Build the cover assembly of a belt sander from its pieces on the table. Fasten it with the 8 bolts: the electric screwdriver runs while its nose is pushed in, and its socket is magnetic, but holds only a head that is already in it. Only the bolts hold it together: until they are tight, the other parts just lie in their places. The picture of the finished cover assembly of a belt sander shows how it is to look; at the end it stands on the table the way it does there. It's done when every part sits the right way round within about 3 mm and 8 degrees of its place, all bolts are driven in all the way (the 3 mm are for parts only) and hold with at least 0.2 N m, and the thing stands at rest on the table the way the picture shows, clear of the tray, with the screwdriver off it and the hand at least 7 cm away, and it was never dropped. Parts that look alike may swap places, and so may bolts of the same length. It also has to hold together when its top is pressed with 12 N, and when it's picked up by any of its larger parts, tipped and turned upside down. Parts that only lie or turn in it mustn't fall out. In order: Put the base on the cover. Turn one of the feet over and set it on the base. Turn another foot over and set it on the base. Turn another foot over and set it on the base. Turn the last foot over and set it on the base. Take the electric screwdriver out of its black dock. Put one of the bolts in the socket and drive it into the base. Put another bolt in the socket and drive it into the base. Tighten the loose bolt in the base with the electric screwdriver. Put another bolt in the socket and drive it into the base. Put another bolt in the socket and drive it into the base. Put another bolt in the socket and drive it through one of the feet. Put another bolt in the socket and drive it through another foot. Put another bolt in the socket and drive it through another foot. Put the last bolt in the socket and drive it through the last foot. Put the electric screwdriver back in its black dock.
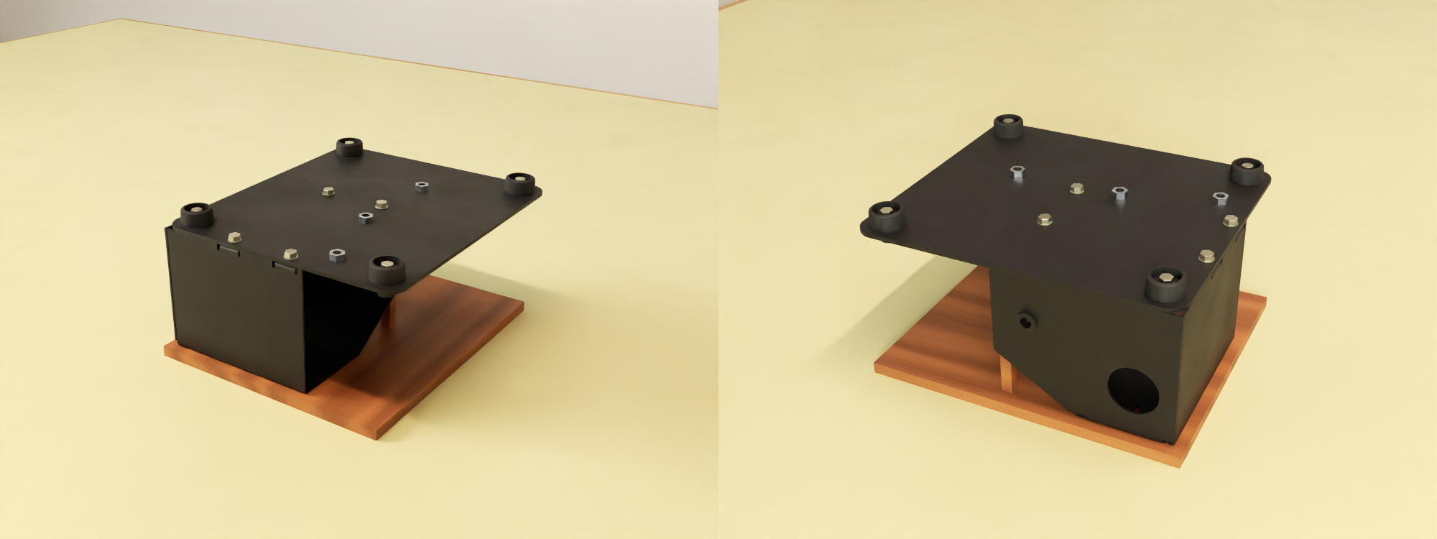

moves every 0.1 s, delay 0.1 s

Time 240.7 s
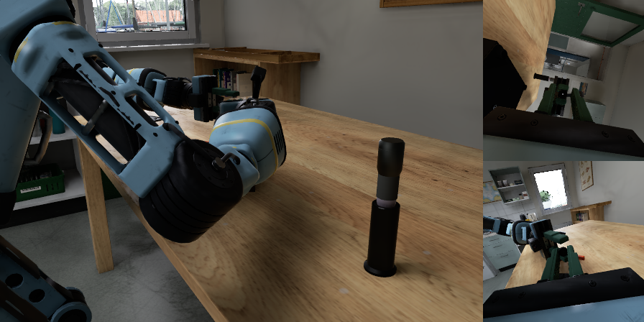C518 R495542488477500597597500523016e484546361 L497542489575500433500400500030e387532557

hold
hold
hold
hold
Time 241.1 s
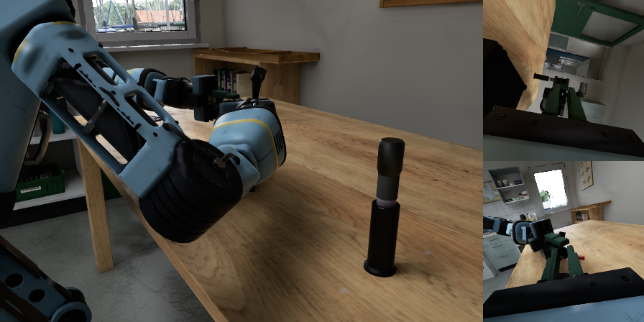C518 R495543488477500597597500523016e484546361 L497542489575500433500400500016e387532557

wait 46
R500500500500500500515
R500500500500500500514
hold
hold
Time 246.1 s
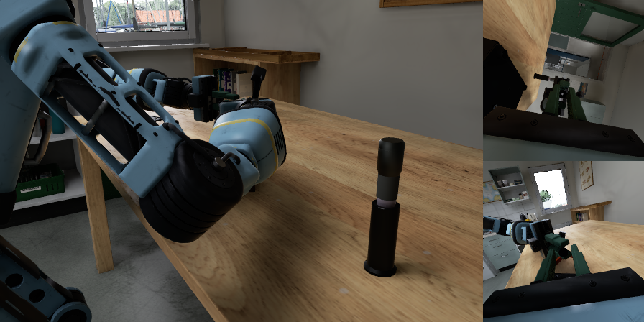C518 R495543488477500597597500523030e484546361 L497542489575500433500400500016e387532557

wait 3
R501500498 L499500502501500500500
R502500494 L498501504502501500500
R502499490 L496502506508502498500
R503499487 L493504508515504496500
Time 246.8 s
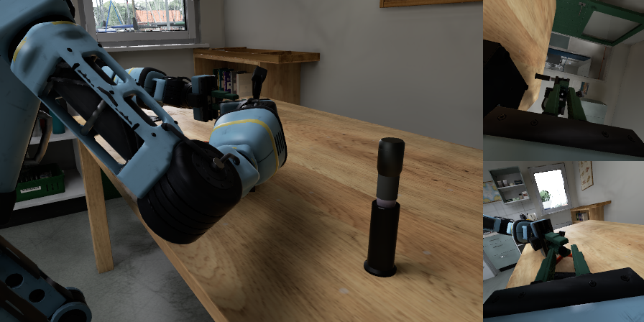C518 R496542486477500597597500523030e484546359 L496543490574503433499400494016e386530559

R504500487 L489507507524507493500
R502501489 L487510505533510491500
R501500493 L486511504538514489500
L485512503539518489500
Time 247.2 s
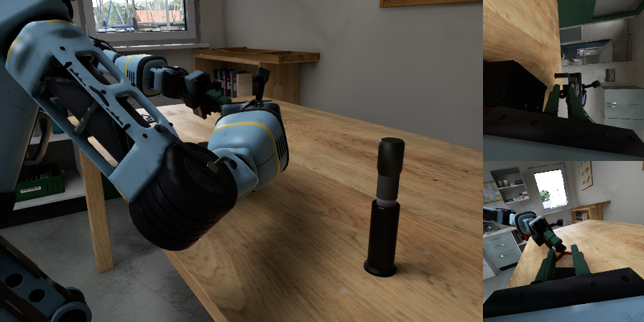C518 R497542481477500597597500523030e482545355 L490547493565525429481414452016e389513566

L485513503538521489500
L484512503536524488500e517454503
L483512504535527489500
L484511504533529490500
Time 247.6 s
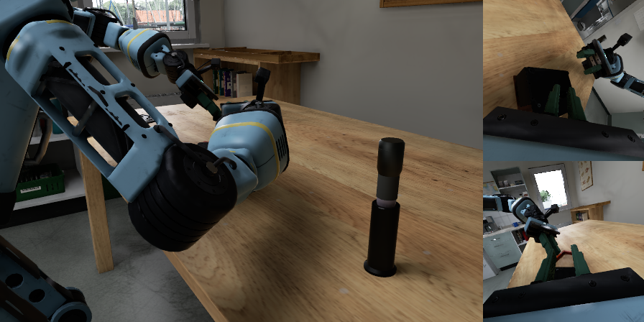C518 R497542481477500597597500523030e483545355 L483552494548555431446456428016e395493568

L484511504530531490500
L484512505527533491500
L486514505523529493500
L489515503518524495500
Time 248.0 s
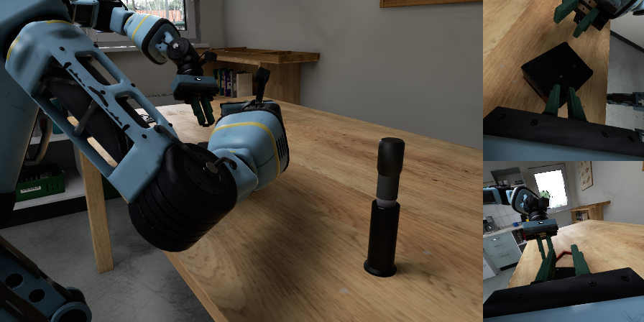C518 R497542481477500597597500523030e483545355 L477558496526576441413492451016e401486566

L492516502511517497500
L495516501505509499500
L498514501502503500500
L499510500501501500500
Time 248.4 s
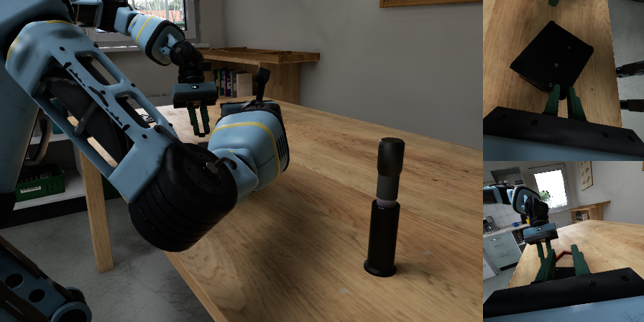C518 R497542481477500597597500523030e483545355 L474564497519582446406499466016e404488564

L500505499
hold
hold
hold
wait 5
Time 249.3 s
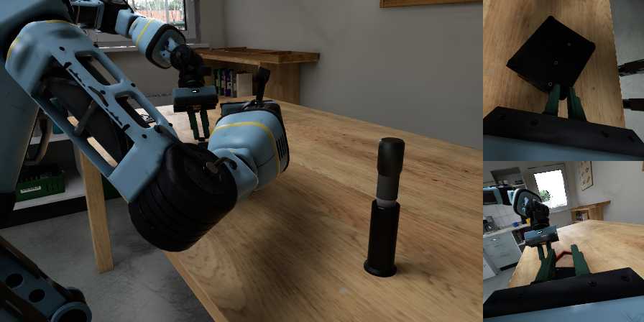C518 R497542481477500597597500523030e483545355 L474566497519582446406500466016e405488564

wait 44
L500502501
L500503501
L500503500
L501503500
L501502499
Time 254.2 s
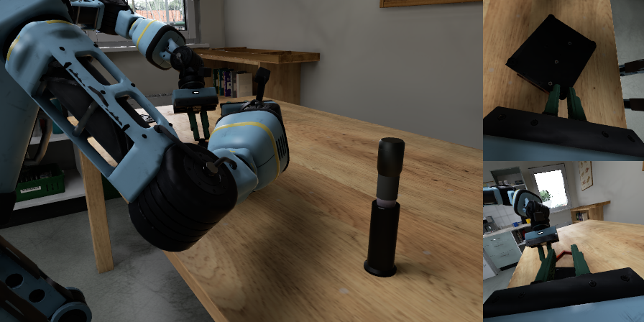C518 R497542481477500597597500523030e483545355 L474567497519582446406500466016e405489564

L500501499
hold
hold
hold
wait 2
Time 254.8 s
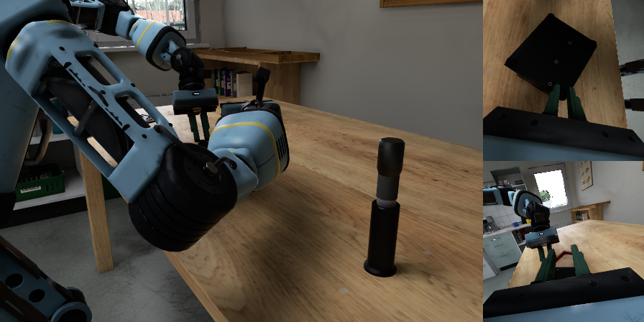C518 R497542481477500597597500523030e483545355 L474567497519582446406500466016e405489564

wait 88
R501500498499500500522 L500500500500500500514
R504499494497500501500 L500500500500500500511
R507498488493501504500
R512498479488501506500
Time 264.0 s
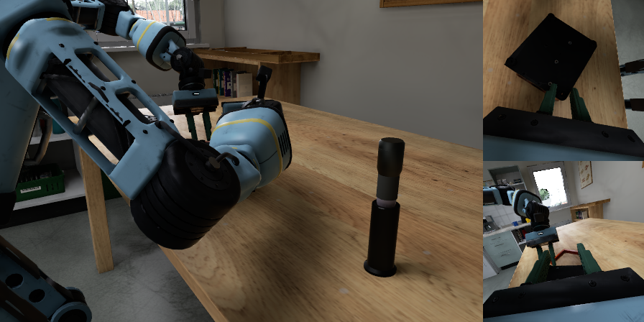C518 R498542478477505597597504523052e485541352 L474567497519582446406500466027e405489564

R517497471483502508500 L500498500
R522496463479503510500 L500495500
R525495458477504511500 L500490500
R526495457476505511500 L500486500e499490500
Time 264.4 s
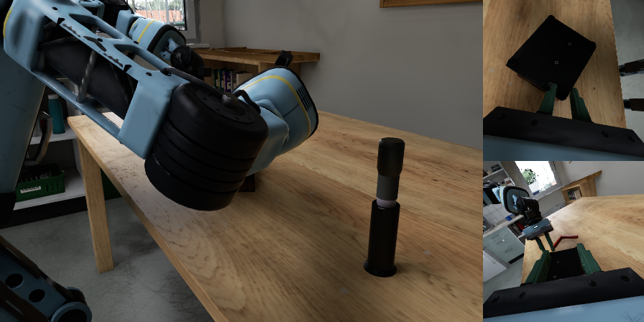C518 R507540463479530593596524514052e492521339 L474565497519582446406500466027e405488564

R525495457476506510500 L500485500
R526494456476507510500 L500487500
R526495455476509510500 L500492500
R526494455476510508500
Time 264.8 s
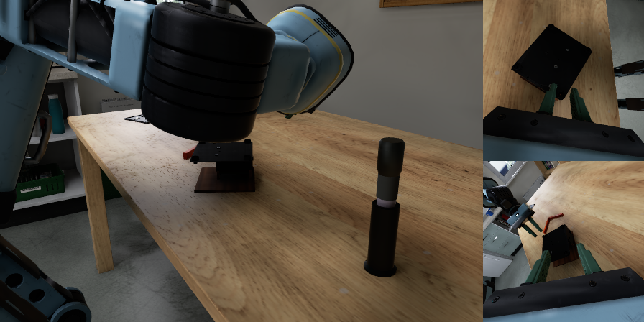C518 R518538443482558580591540492052e493505331 L474559497519582446406500466027e404485564

R526495455476511507500 L500499500
R527494456476512507500
R526494456477513506500
R525494456477514504500
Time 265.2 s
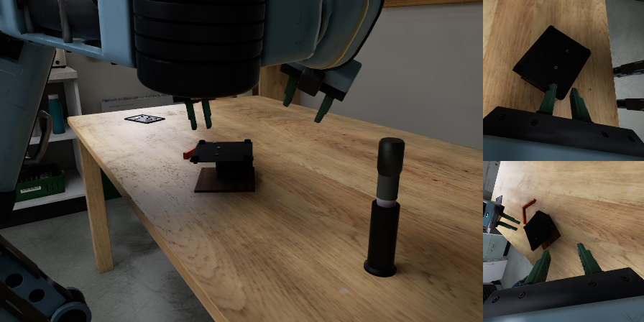C518 R530535423487581558582541461052e493498329 L474559497519582446406500466027e404484564

R525494455477515503500e503486501
R525493455478515503500
R525493454478515502500
R525493454478516500500
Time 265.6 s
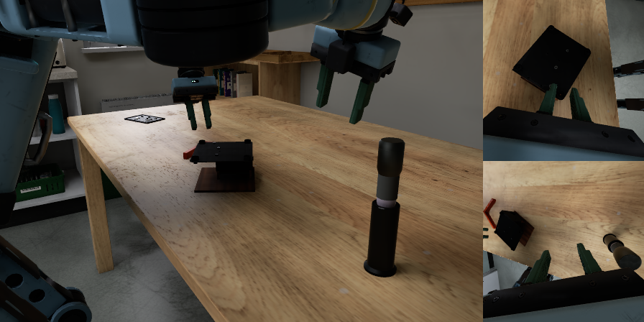C518 R540532403494595530568526431052e494493329 L474559497519582446406500466027e404485564

R524494457479515499500
R521498463482513498500
R516503472486510498500
R511508482491507498500
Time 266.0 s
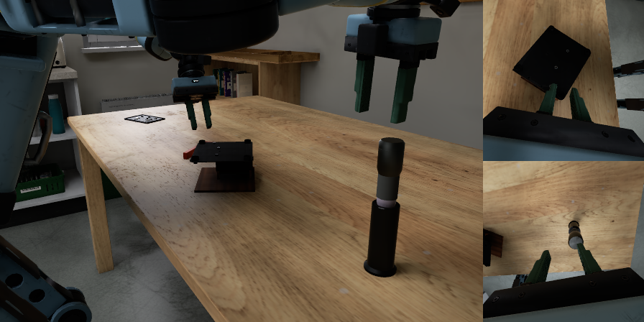C518 R549531386499600505552505415052e495491331 L474559497519582446406500466027e404485564

R507510490495504499500
R503509496
R500507500
hold
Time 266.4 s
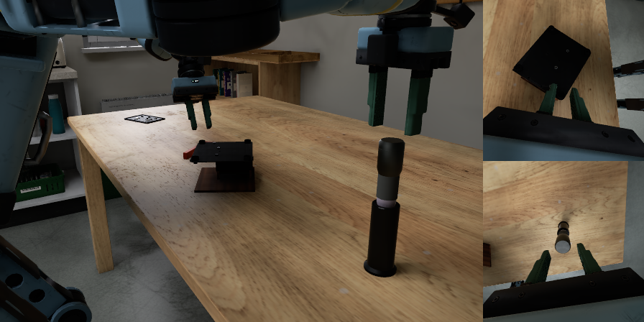C518 R551535383500600501549501413052e495492331 L474559497519582446406500466027e404485564

hold
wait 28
R501501500
R501504500
R500509500
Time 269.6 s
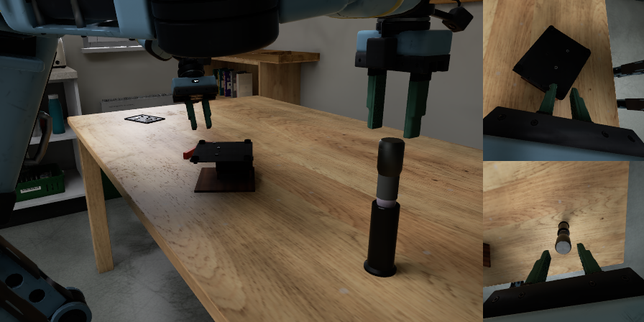C518 R551535383500600501549501413052e495492331 L474559497519582446406500466027e404485564

R500516500
R500522500
R500528500
R501528500
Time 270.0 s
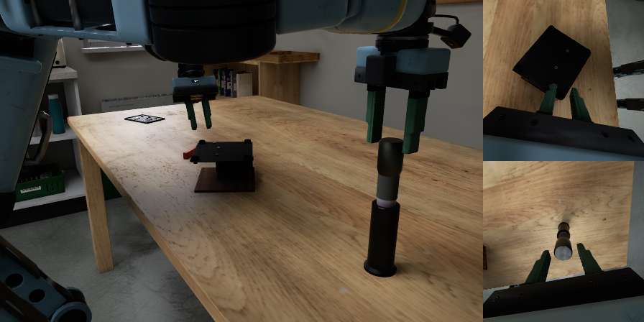C518 R551543384500600501549501413052e495495331 L474559497519582446406500466027e404485564

R501525500
R500519500
R499511500
R500505500
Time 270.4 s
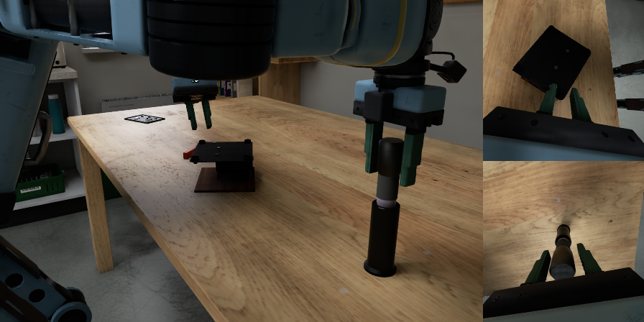C518 R551553384500600501549501413052e494497331 L474559497519582446406500466027e404485564

R500502500
hold
hold
R500499500499500500460
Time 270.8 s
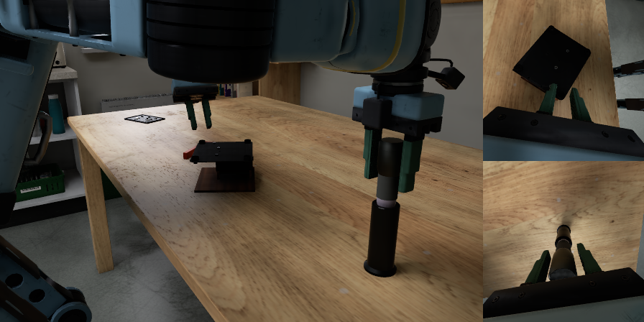C518 R551554384500600501549501413052e494497331 L474559497519582446406500466027e404485564

R500499500499500500460e501496500
R500500500500500500460
R500500500500500500463
hold
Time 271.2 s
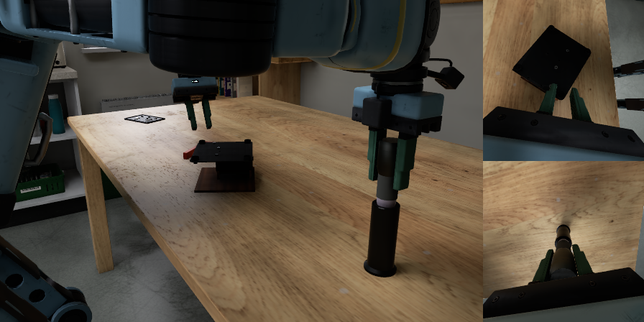C518 R551554384500600500549500413035e495496331 L474559497519582446406500466027e404485565

hold
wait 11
R500497500
R500494500
R501486500
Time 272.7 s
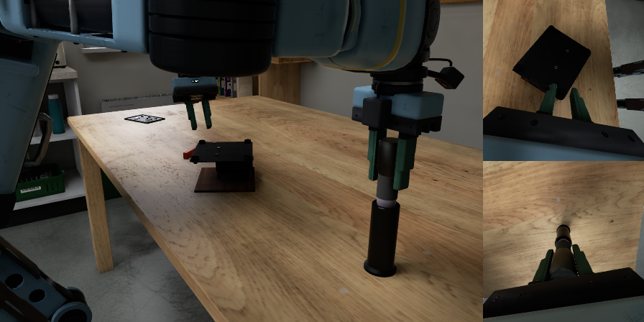C518 R551554384500600500549500413035e495496331 L474559497519582446406500466027e404485565

R500478500
R500469501
R500462501
R499457500
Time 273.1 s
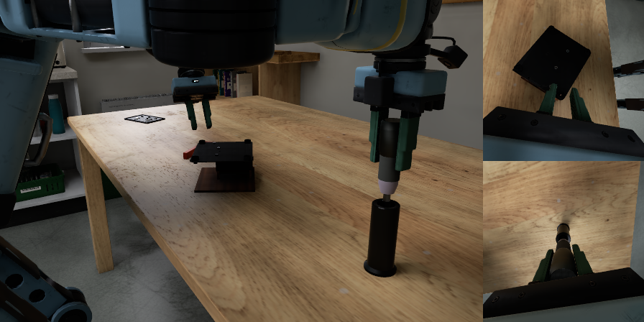C518 R551543384500600500549500413035e495493331 L474559497519582446406500466027e404485565

R499455500
R500459501
R500466500
R500476499
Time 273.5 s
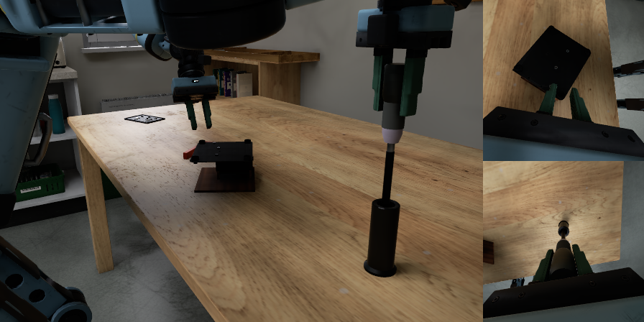C518 R551525384500600500549500413035e497489333 L474559497519582446406500466027e404485565

R500484500
R500492500
hold
R500499500
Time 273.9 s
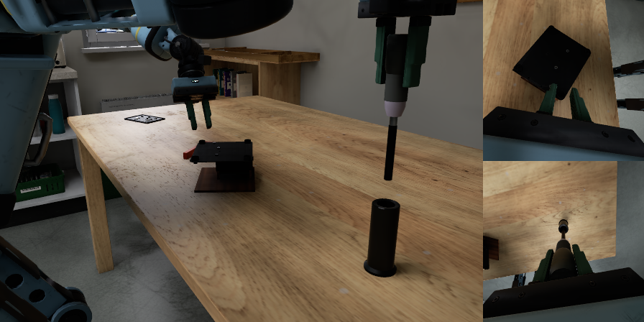C518 R551519384500600500549500413035e497488334 L474559497519582446406500466027e404485565

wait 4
B500501500
B500505500
B500510500
L499500501 B500515500
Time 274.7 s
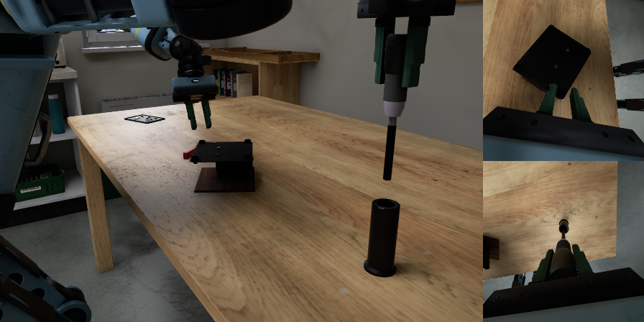C518 R550519385500600500549500413035e496488336 L474559498519582446406500466027e403485566

B500519500
B500523500
B500527500
B500530500
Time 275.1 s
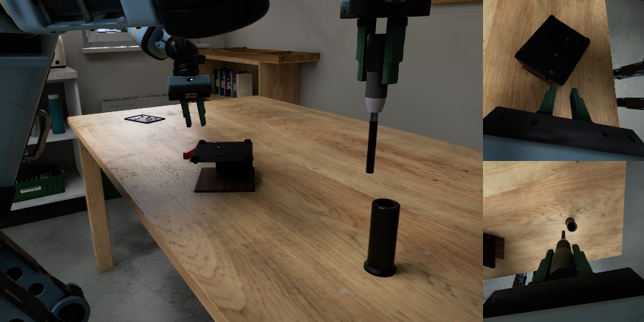C518 R545519394500600500549500413035e491488344 L469559507519582446406500466027e398485575

B500532500
B500534500
B500536500
B500537500
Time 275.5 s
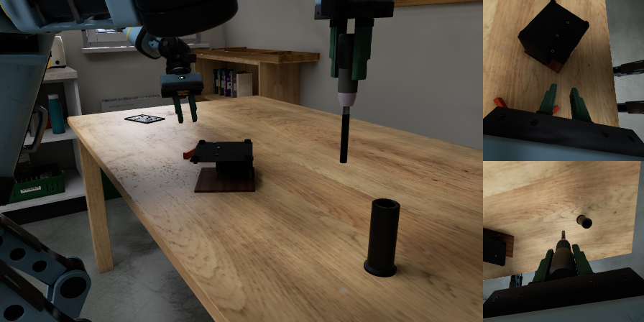C518 R538519407500600500549500413035e484488357 L461559520519582446406500466027e390485588

B500537500
B500536500
B500535500
B500533500
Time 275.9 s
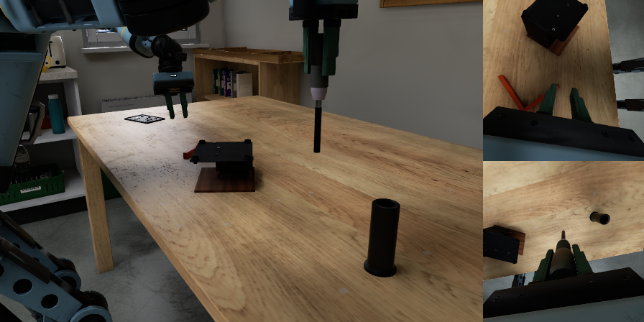C518 R530519421500600500549500413035e476488371 L453559534519582446406500466027e383485602

B500531500
B500527500
B500524500
B500520500
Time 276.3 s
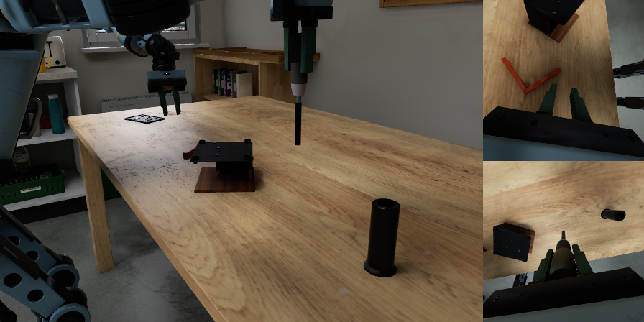C518 R524519432500600500549500413035e470488382 L447559545519582446406500466027e377485613

B500516500
B500512500
B500507500
hold
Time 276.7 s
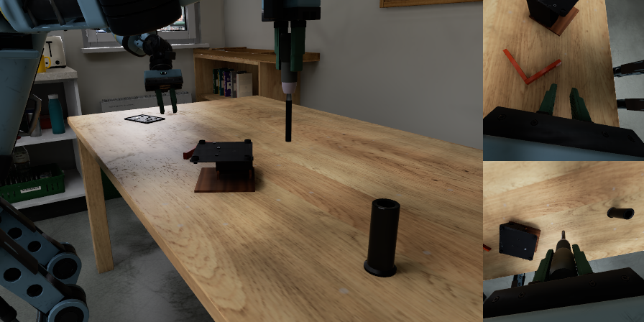C518 R521519437500600500549500413035e467488387 L444559550519582446406500466027e374485618

hold
hold
hold
hold
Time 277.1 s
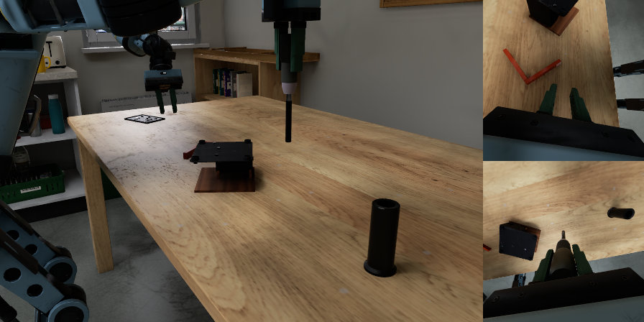C518 R521519436500600500549500413035e467488387 L445559550519582446406500466027e374485617

hold
hold
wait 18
L500500500500500500483
L498500504501501500500
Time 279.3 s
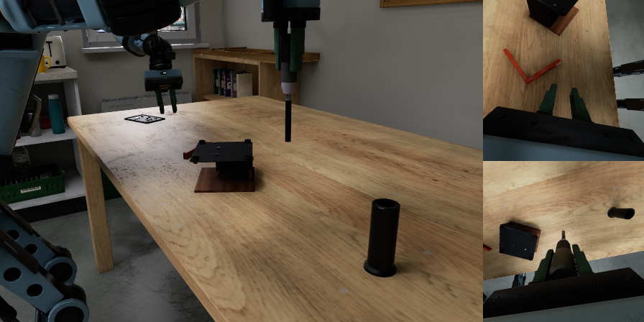C518 R521519437500600500549500413035e467488387 L445559550519582446406500466026e374485618

L496501510
L493503520503502499500
L490504531505504499500
L486505540507506499500
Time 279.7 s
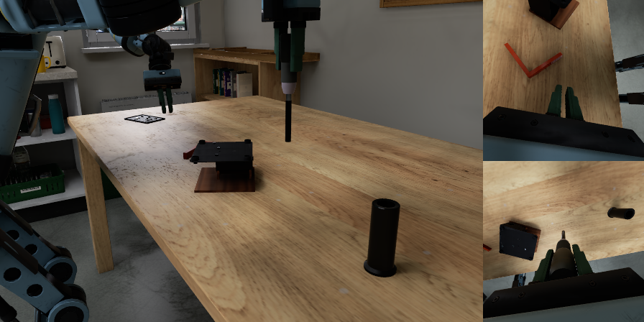C518 R521519437500600500549500413035e467488387 L442560558518584449405502470009e369485620

L484506547508507498500e476498509
L483506550508507498500
L482506551508507499500
L483506550508508500500
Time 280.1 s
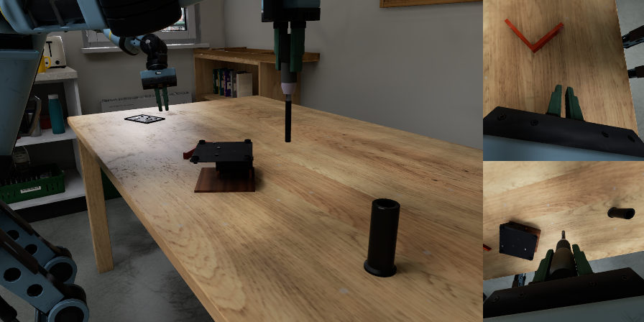C518 R521519437500600500549500413035e468488387 L434563580515589458402508481009e358485624

L483507550508508500500e481498504
L482507550508507499500
L482507551508507500500
L481508551508508500500
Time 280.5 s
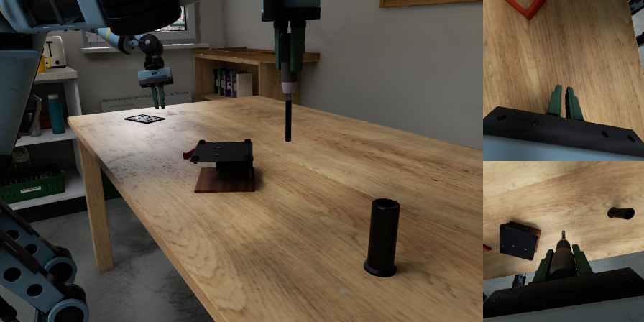C518 R521519437500600500549500413035e467488387 L427566602511594467401510493009e349486625

L482507551508508500500e488500502
L482507551508508501500
L483506550508508501500
L483506550508508500500
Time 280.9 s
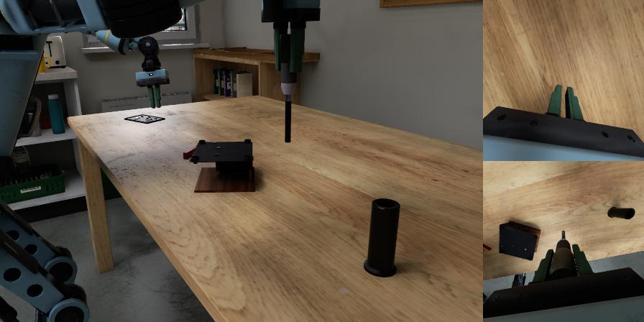C518 R521519437500600500549500413035e468488387 L419569625508597477401510507009e344486626

L482507550508508501500e497501500
L482507550508508501500
L483506550508508501500
L482507550508508502500
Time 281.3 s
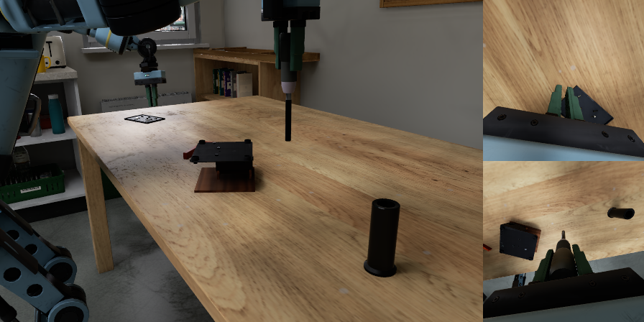C518 R521519437500600500549500413035e467488387 L411572647504599487402507520009e343488626

L483506550507508502500
L485505546507507502500
L487504540506507502500
L490502530505505501500
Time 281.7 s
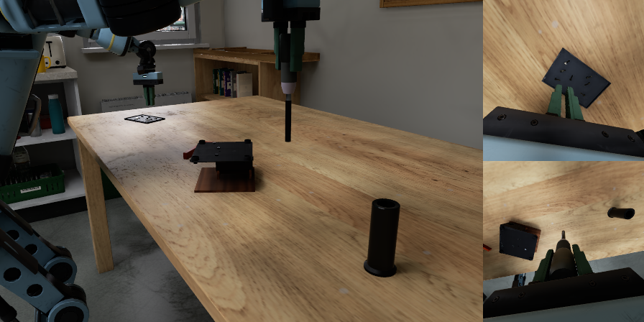C518 R521519437500600500549500413035e467488387 L404574667500600496405502532009e347491626

L493501520503503500500e506500499
L496501510502502500500
L499500504
hold
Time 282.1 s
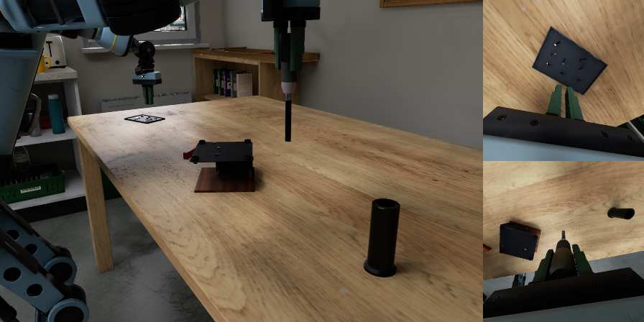C518 R521519437500600500549500413035e467488387 L402574672500600499406501535009e348491626

hold
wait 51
L500500499500498500500
L501501499500493500500
L502501498500487500500
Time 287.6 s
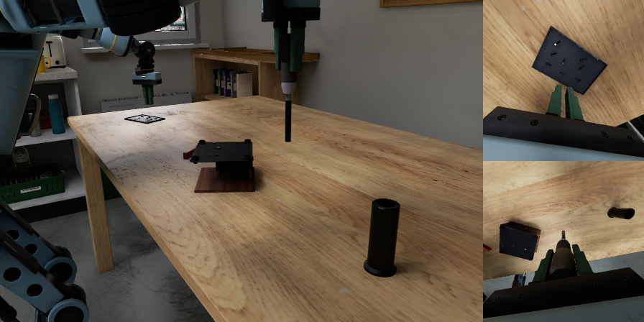C518 R521519437500600500549500413035e467488387 L402574672500600499405500532009e348491626

L503501495500478500500
L504502493500469500500
L504502492500462500500
L505502490500458500500
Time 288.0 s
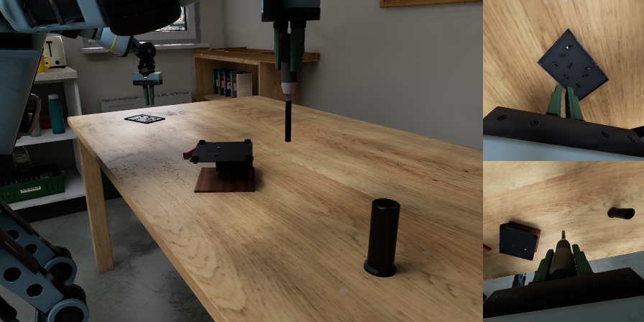C518 R521519437500600500549500413035e467488387 L404575670500600499400500495009e348491626

L505502490500457500500
L505503490500457500500e503495500
L505504491500458500500
L505506492500462500500e500504500
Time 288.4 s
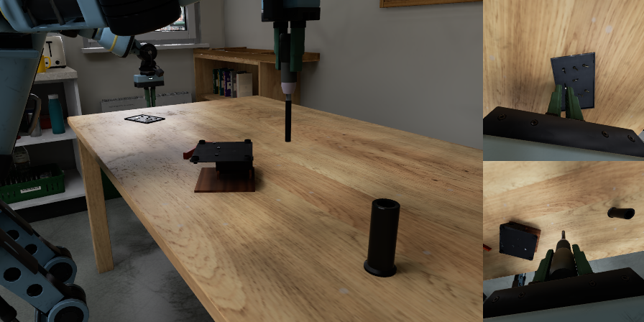C518 R521519437500600500549500413035e467488387 L406577665500600500424500435009e349489625

L503510493500470500500
L501513496500479500500
L502514498500489500500
L501514499500496500500
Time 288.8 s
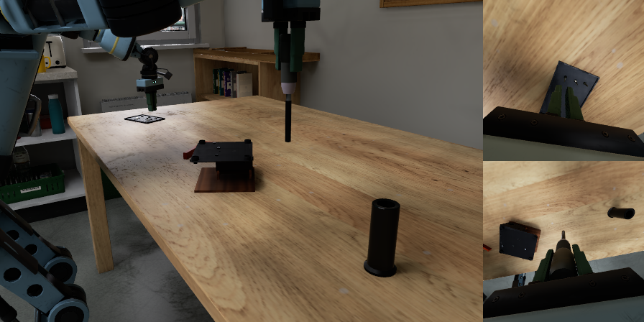C518 R521519437500600500549500413035e468488387 L407581663500600500455500410009e350493625

L500511499
L499506500
hold
hold
